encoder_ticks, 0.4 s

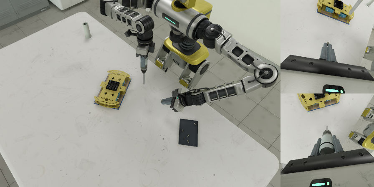R joints 104 1 -79 89 -76 101 -32, 354 77 1053, 1 0 -100, -84 -55 -1, 35. L joints 67 89 -102 126 -59 22 -57, 335 216 843, 32 -71 -63, -85 -50 13, 3. Torso joints 376. Base. Camera 858 651 1822, -38 -46 -80, -76 65 -1
3229,2054,1144,3061,1180,3192,1680,35,2807,3063,886,3481,1376,2299,1401,3,376,0,0,2048

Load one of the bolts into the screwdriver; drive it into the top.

3230,2054,1145,3060,1181,3193,1680,25,2626,2955,991,3433,1900,2254,789,5,376,0,0,2048
